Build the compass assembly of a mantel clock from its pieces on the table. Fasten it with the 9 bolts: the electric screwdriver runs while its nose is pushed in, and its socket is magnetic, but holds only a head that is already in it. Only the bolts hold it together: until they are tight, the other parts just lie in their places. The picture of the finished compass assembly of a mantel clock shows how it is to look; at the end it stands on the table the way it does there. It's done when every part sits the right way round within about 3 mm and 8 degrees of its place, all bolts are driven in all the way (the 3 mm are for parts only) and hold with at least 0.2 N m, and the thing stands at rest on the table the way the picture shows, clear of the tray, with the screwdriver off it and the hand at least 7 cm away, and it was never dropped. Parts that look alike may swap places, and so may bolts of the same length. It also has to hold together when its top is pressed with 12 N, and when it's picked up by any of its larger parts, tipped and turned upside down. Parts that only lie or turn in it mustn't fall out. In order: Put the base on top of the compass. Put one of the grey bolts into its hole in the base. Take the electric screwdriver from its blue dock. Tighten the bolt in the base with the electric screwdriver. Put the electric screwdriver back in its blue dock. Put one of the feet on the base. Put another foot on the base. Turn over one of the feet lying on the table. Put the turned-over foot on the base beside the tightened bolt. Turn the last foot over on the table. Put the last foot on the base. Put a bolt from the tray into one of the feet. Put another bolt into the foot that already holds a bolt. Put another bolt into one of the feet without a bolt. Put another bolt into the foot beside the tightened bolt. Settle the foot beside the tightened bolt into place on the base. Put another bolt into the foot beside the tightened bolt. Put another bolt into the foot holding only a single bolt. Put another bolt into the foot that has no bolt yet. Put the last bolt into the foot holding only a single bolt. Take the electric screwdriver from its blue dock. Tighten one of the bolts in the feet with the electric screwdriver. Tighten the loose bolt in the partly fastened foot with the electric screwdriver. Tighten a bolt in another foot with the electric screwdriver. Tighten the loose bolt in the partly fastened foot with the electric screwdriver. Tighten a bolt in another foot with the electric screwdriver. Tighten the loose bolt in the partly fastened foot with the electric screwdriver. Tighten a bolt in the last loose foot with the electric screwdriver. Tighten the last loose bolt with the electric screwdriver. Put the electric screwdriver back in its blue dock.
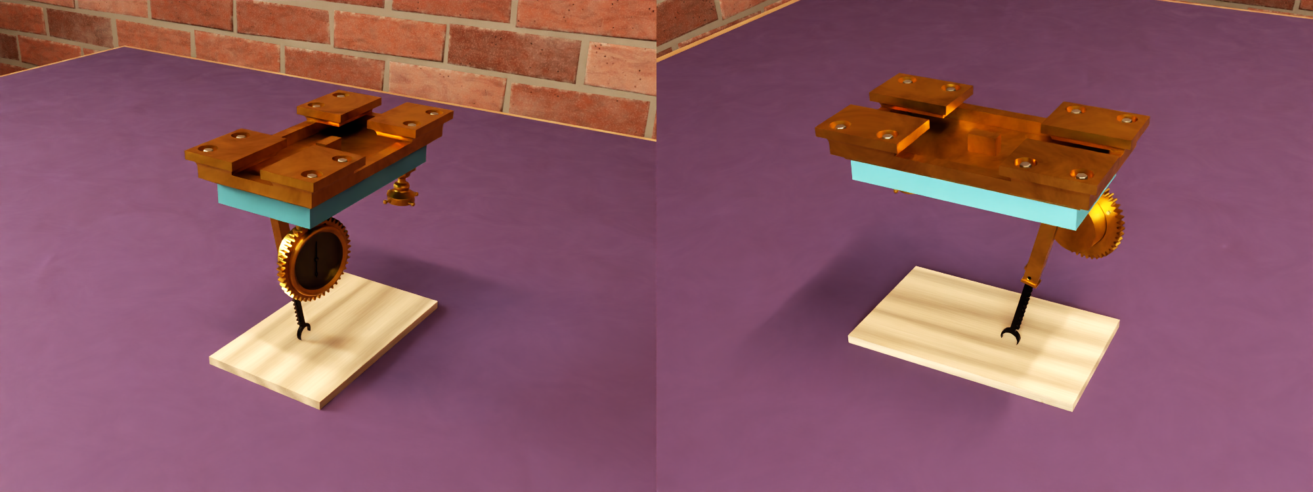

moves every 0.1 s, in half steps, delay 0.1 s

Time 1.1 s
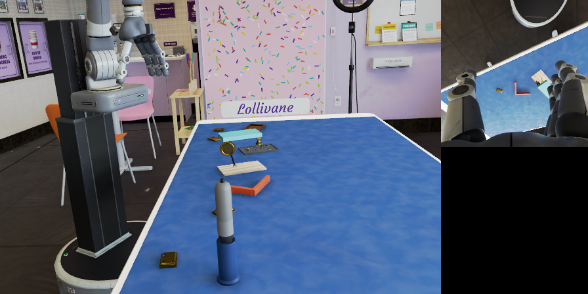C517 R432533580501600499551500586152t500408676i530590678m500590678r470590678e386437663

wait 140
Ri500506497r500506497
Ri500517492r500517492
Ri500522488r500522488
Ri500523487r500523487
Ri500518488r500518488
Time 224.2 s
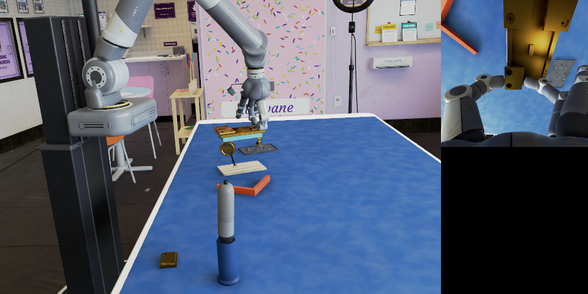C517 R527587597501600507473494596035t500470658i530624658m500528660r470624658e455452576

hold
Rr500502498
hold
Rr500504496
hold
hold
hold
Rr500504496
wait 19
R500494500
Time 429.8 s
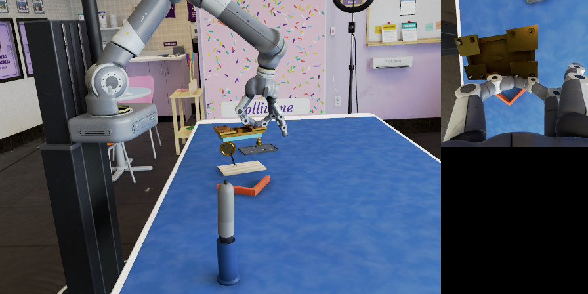C517 R523585592476597509597522512000t500489656i530610669m500508660r470606671e460465611

hold
hold
hold
hold
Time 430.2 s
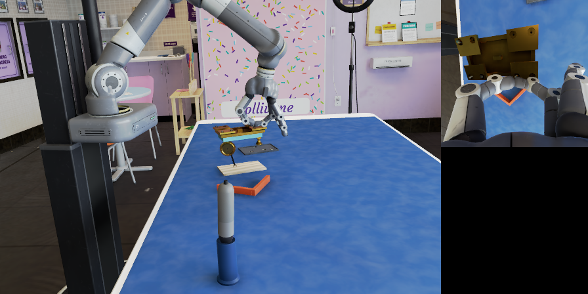C517 R523585592476597509597522512000t500489656i530610669m500507660r470606671e460465612

hold
hold
hold
R501502503
R501496503
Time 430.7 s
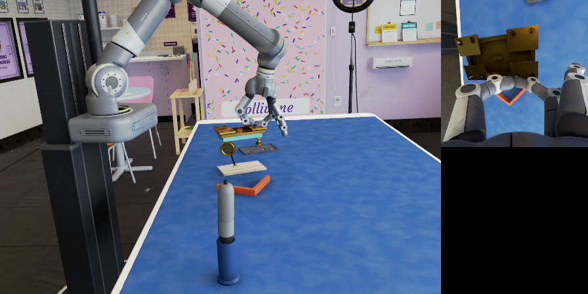C517 R523585592476597509597523512000t500489657i530610669m500507659r470606671e460465612

R499494502
hold
hold
hold
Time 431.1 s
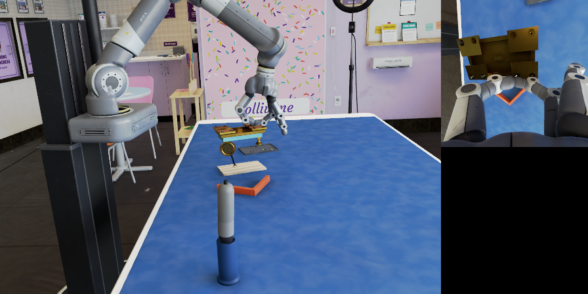C517 R523584592476597509597523512000t500489657i530610669m500507660r470606671e460465611

hold
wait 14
R500496500
R500492500
R501490498502500501500m500497499
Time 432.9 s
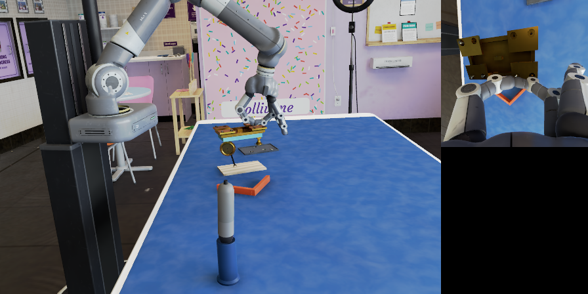C517 R523583592476597509597523512000t500489657i530610669m500507660r470606671e459464611

R504490495503500504500
R504492495503500504500
hold
hold
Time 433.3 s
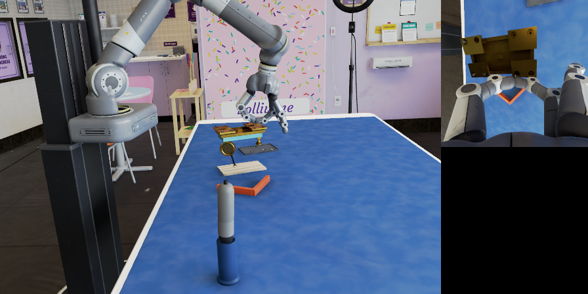C517 R524582592475596511596524512000t500489657i530610669m500507660r470606671e460465610

hold
hold
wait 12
R502504501
R502510501
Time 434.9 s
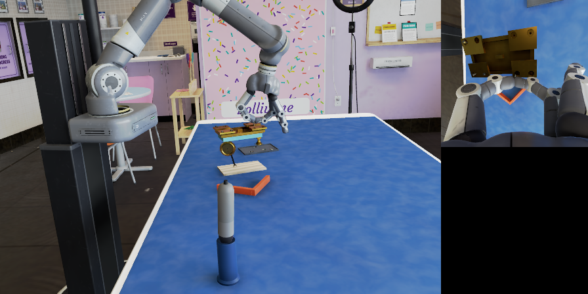C517 R524582592475596511596524512000t500489657i530610669m500507660r470606671e461465610

R502512501
R503512499
hold
hold
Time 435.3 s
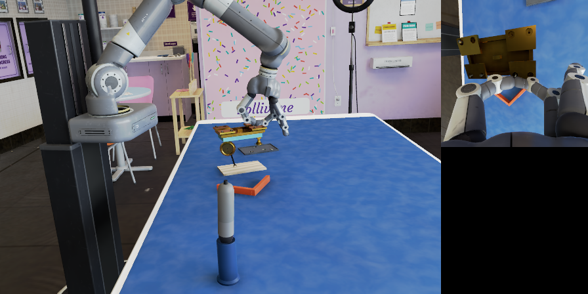C517 R524584592475596511596524512000t500489657i530610669m500507660r470606671e462466610

hold
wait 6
R497500501497500501500
hold
hold
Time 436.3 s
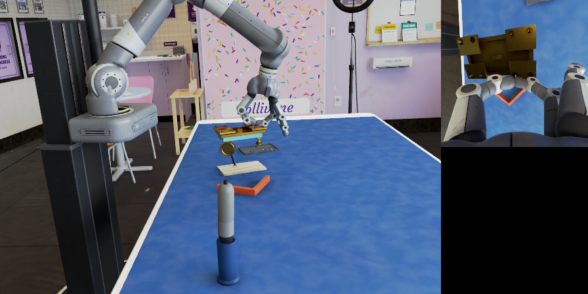C517 R524584592474596509596524512000t500489657i530610669m500507660r470606671e462466611

hold
hold
R500498500
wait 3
R500502500
R501502498504500500500
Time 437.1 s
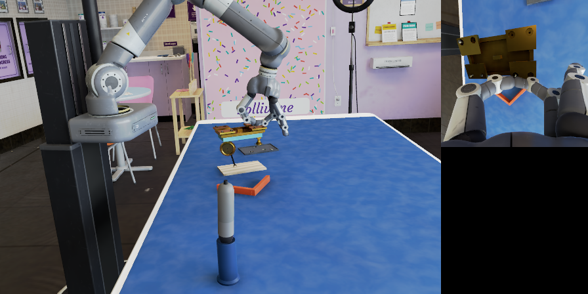C517 R524584592474596509596525512000t500489657i530610669m500507660r470606671e462466611

hold
hold
hold
hold
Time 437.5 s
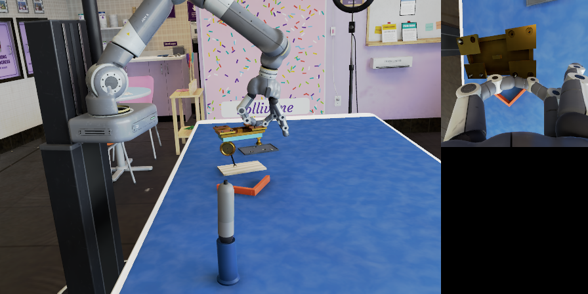C517 R524584592474596511596524513000t500489657i530610669m500507660r470606671e462466610

hold
hold
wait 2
R499500502
R499498502496500498500
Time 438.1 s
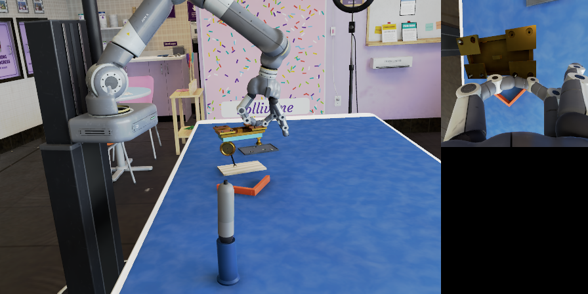C517 R524584592474596511596524513000t500489657i530610669m500507660r470606671e462466610

hold
hold
R498500499499500502500
hold
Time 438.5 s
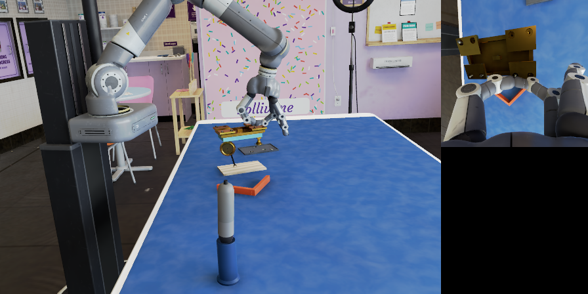C517 R524584592475596510596524512000t500489657i530610669m500507660r470606671e461466611

R500500500
hold
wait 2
Rm500498499
R500500500503500499500
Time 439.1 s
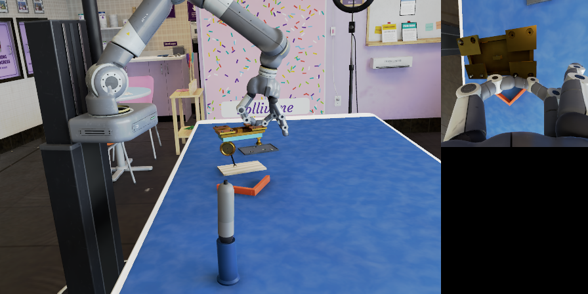C517 R524584592474596509596525512000t500489657i530610669m500507660r470606671e462466611

R499500497504500500500
hold
R500500500
hold
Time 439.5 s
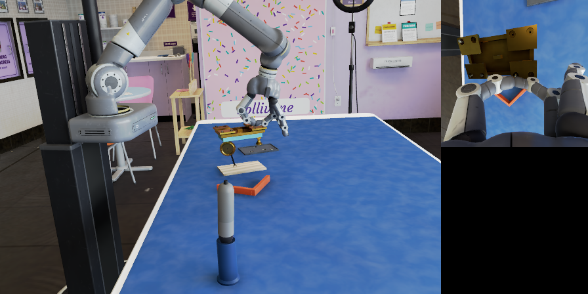C517 R524584592474596511596524513000t500489657i530610669m500507660r470606671e462466610

hold
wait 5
R500500500497500501500
R499500502496500500500
hold
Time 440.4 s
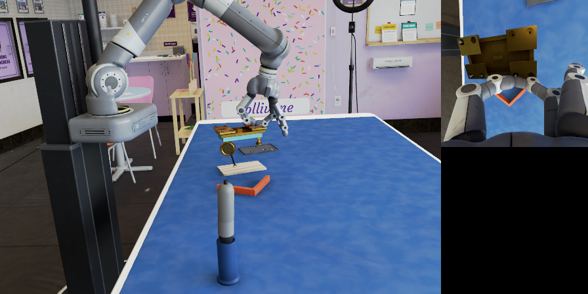C517 R524584592474596510596525512000t500489657i530610669m500507660r470606671e462466611

hold
hold
hold
hold
hold
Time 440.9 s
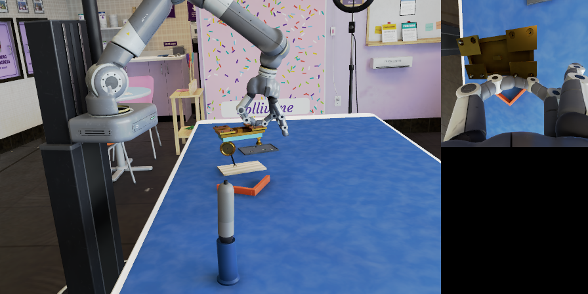C517 R524584592474596509596525512000t500489657i530610669m500507660r470606671e461466611

hold
R501500498503500499500
R501500498504500500500
R499500497
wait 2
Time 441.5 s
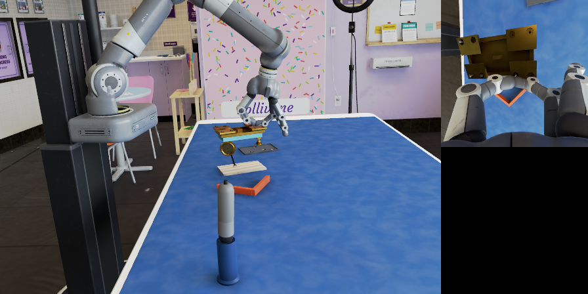C517 R524584592474596511596524513000t500489657i530610669m500507660r470606671e462466610

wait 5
R500498500
R500498500497500501500
R500498500496500500500
hold
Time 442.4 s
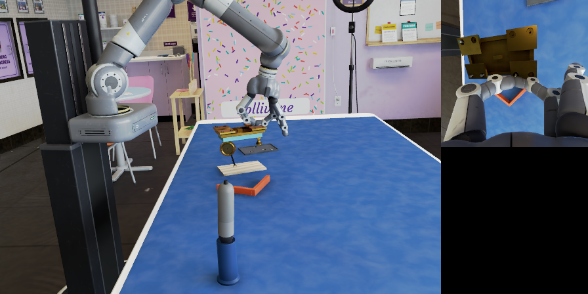C517 R524584592474596510596525512000t500489657i530610669m500507660r470606671e462466611

hold
hold
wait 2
Rt500503499
hold
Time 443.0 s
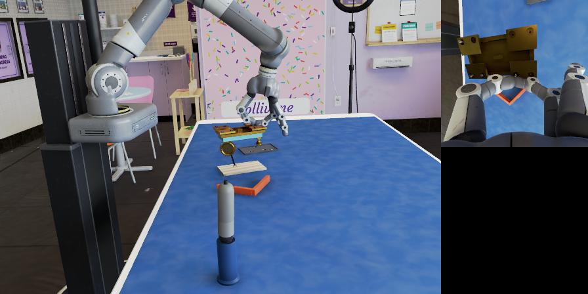C517 R524584592474596509596525512000t500489657i530610669m500507660r470606671e461466611

R501500498503500499500
R501500498504500500500
hold
hold
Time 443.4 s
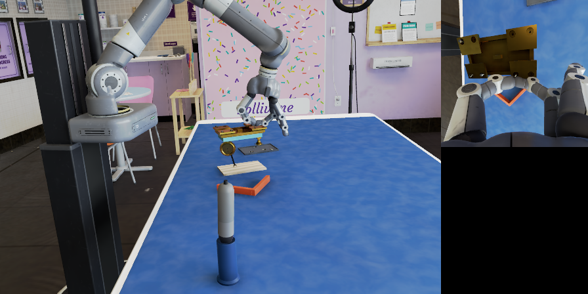C517 R524584592474596511596524513000t500490657i530610669m500508660r470606671e462466610

hold
Rt500502498
hold
hold
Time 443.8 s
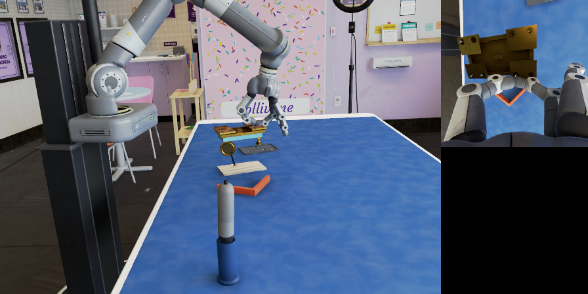C517 R524584592474596511596524513000t500490657i530610669m500508660r470606671e462466610

hold
hold
hold
hold
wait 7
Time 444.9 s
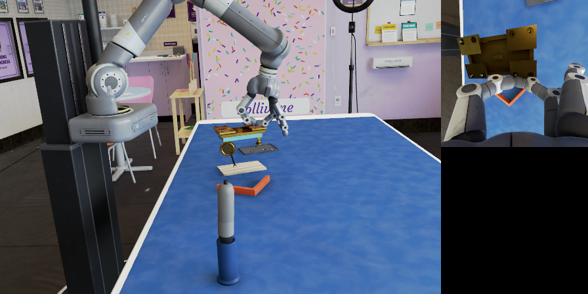C517 R524584592474596511596524513000t500490657i530610669m500508660r470606671e462466610

hold
hold
hold
R500500500498500499500
R502500501496500500500
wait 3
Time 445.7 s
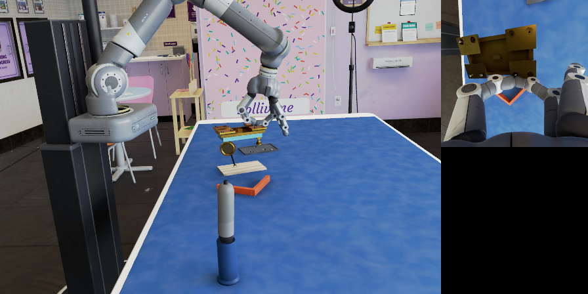C517 R524584592474596509596525512000t500490657i530610669m500508660r470606671e462466611

hold
hold
Rm500497498
hold
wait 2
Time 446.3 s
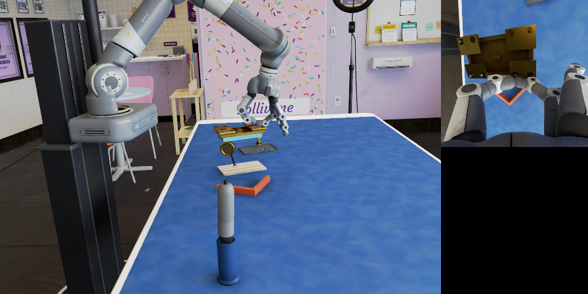C517 R524584592474596509596525512000t500490657i530610669m500508660r470606671e462466611

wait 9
R500506500
R500510500e502508505
R498508499
R498502499t500501500m500497498
hold
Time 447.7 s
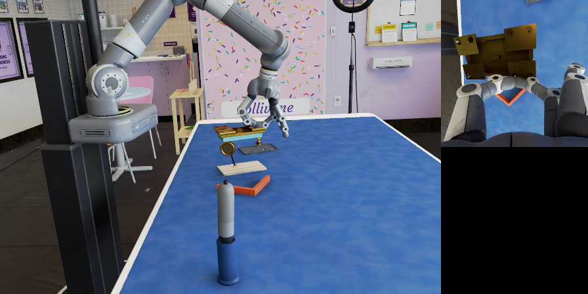C517 R524586592474596509596525512000t500490656i530610669m500507660r470606671e462467611

hold
hold
hold
hold
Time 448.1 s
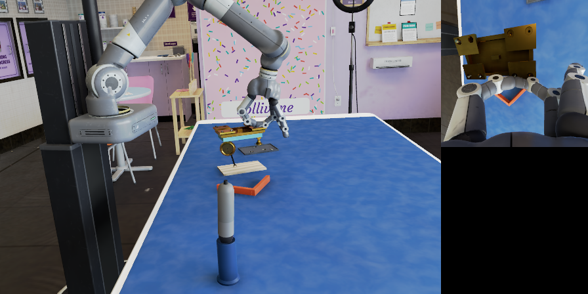C517 R524585592474596509596525512000t500491657i530610669m500508659r470606671e462467611

hold
hold
hold
hold
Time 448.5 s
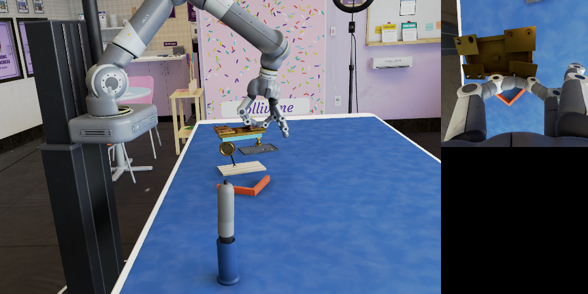C517 R524585592474596509596524512000t500491657i530610669m500507659r470606671e462467611

hold
hold
hold
Ri500505497
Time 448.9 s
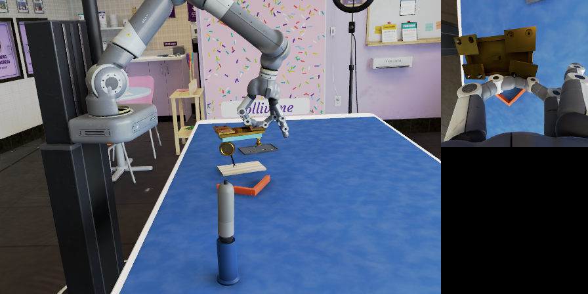C517 R524585592474596509596525512000t500491656i530610669m500507659r470606671e462467611

Rt500499500i500505496m500499499r500503498
Rt500496501i500509493m500503500r500511493
Rt500493502i500509492m500507501r500516489
Rt500493502i500509492m500507501r500515488
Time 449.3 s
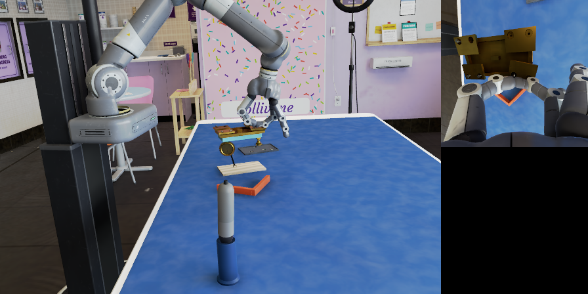C517 R524586592474596509596525512000t500489657i530617663m500508659r470612667e462467611

Rt500493501m500506501r500510492
Ri500505496m500503500
Rt500498500m500501500
hold
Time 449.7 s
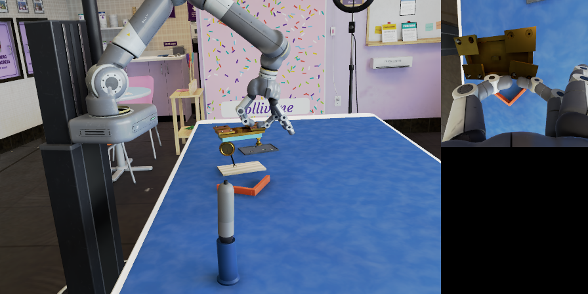C517 R524586592474596509596525512009t500482658i530620661m500515660r470625657e462467611

Rt500501500i500504496
hold
hold
Ri500504496
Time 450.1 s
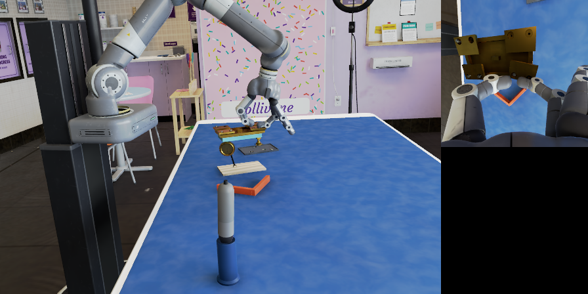C517 R524586592474596509596525512008t500483658i530621660m500515660r470624657e462467611

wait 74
R500494500501498498500t500499500
R502478501501494498500
R502468501499486497500t500494500m500506500
R505478504499462493500t500494500
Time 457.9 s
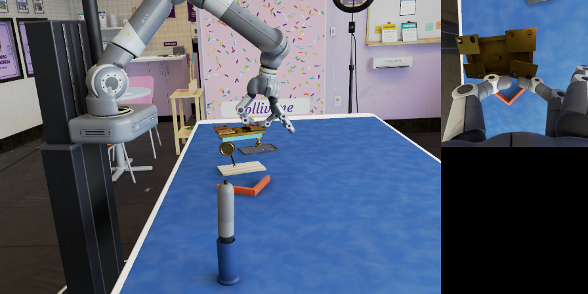C517 R524582592475596509596524515009t500482658i530621660m500515660r470624657e460465610

R505492509498440490500
R507500510498432486500t500491500m500509500
R507500510501430485500t500496500m500504500e471484500
R505498509502430486500t500491501m500509500
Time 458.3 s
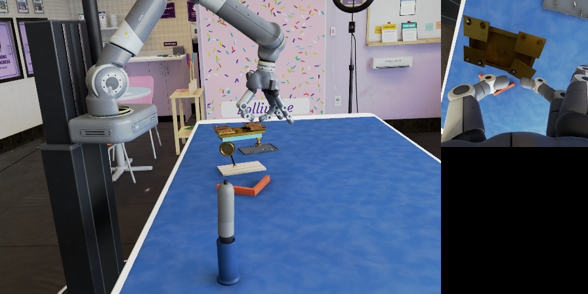C517 R526581593482598498581515556025t500475658i530621660m500523660r470624657e454461610

R507500510504430486500t500497500m500503500
R506500507506430487500t500493501m500506500
R504500506508430488500t500495500m500504500
R504502506510430489500t500496500
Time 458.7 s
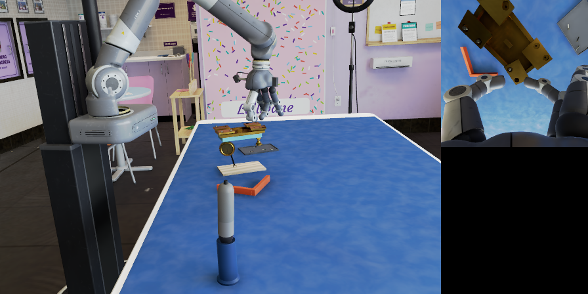C517 R527581595494600496541506591036t500469658i530621660m500529660r470624657e449457605

R505506504511436492500
R505514503507454494500
R504518502505474498500
R501512503503488499500
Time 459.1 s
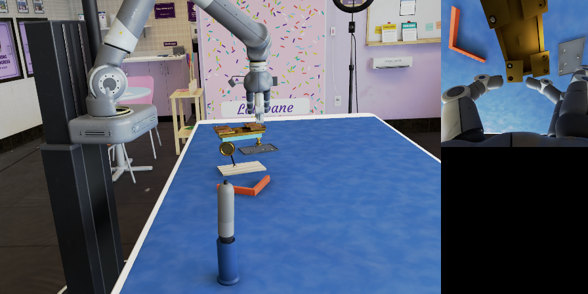C517 R529583596500600501500499600041t500467658i530621660m500532660r470624657e450456600

hold
R500498500
hold
hold
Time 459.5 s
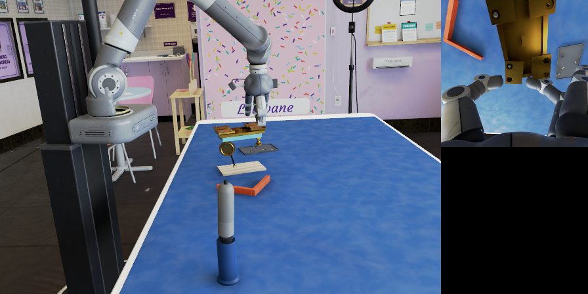C517 R529584596501600502497498600042t500467658i530621660m500532660r470624657e450456600

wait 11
R500502500
R500508500
R499512502
R499514502
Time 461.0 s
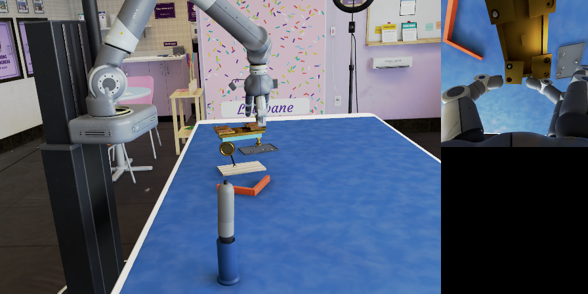C517 R529585596501600502497498600042t500467658i530621660m500532660r470624657e450457600

R500514500e507504510
R501510498
R500506500
hold
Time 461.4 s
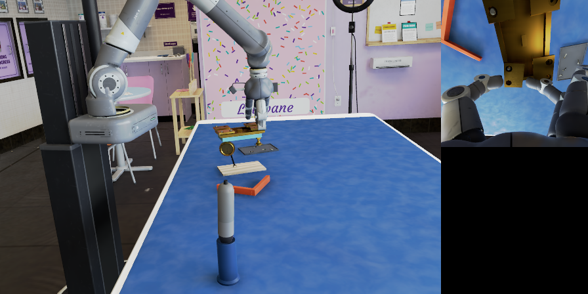C517 R529588597501600502497498600041t500467658i530621660m500531660r470624657e452457601

hold
R500502500
hold
Rt500507500i500503497m500495500
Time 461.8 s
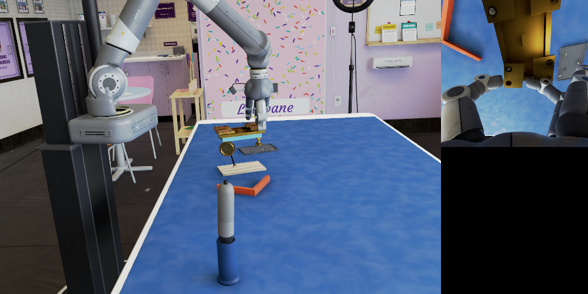C517 R529588596501600502497498600041t500467658i530621660m500531660r470624657e452457601

hold
hold
Rt500499500m500495500
Rm500495500
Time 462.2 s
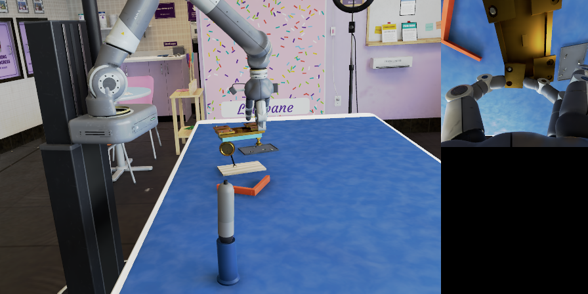C517 R529588596501600502497498600031t500471658i530620661m500526660r470624657e452457601

Rm500499500
Rt500502499i500503497m500498499r500499501
Ri500500499m500497498r500496503
Rt500504499i500499501m500495498r500495504
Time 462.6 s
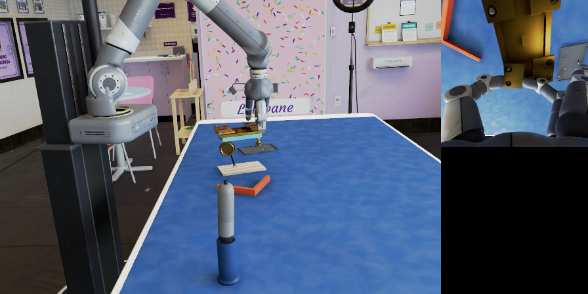C517 R529588597501600502497498600030t500470658i530619662m500524659r470623659e452457601

Rt500504499i500499501r500495504
Rt500504499i500499500r500492506
Rt500505498i500498501m500494498r500492506
Ri500497502m500493498r500492506
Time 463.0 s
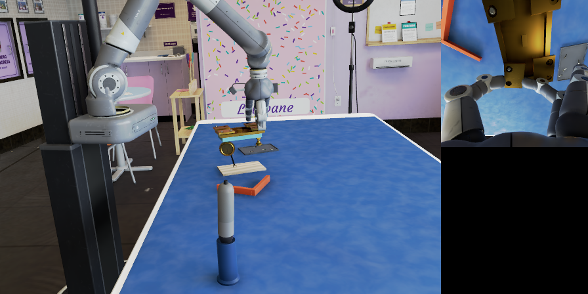C517 R529588596501600502497498600030t500471658i530615665m500524659r470613666e452457601

Rt500506498i500492505m500492497r500492505
Rm500491497r500492505
Rt500507497i500492505m500490496r500493504
R498498499i500492505r500492505
